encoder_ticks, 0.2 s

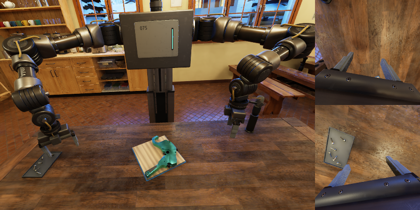R joints 84 53 -120 92 -61 -4 94, 447 -457 84, -10 -6 -99, -56 83 1, 105. L joints 80 54 -105 122 -74 -17 52, 390 335 142, 0 -1 -100, 97 -25 0, 80. Torso joints 822. Base. Camera 913 33 572, -87 -5 -49, -3 100 -5
2998,2650,682,3089,1353,2002,3121,105,2958,2658,857,3439,1211,1858,2642,80,822,0,0,2048

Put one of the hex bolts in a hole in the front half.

2994,2661,661,2988,1370,2047,3023,109,2947,2657,854,3429,1221,1848,2632,80,829,0,0,2048
